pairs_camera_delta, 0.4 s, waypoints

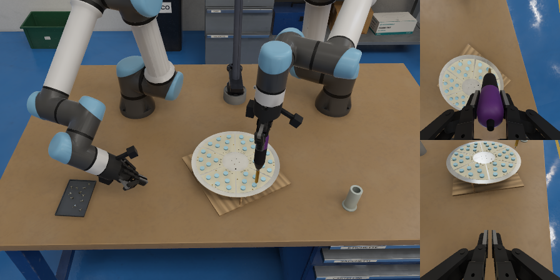R -222 125 1188, 64 38 67, 31 67 -68, 6. L 151 -2 1077, -1 71 70, -36 65 -67, 35. Camera 1034, 0 -71 -70

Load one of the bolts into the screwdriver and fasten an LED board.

R: position x=-97 y=+17 z=+11 rotation rx=-4.5 ry=-7.4 rz=+17.5 grip=+2 | L: position x=+5 y=+9 z=+8 rotation rx=+0.0 ry=+0.2 rz=-0.1 grip=-10
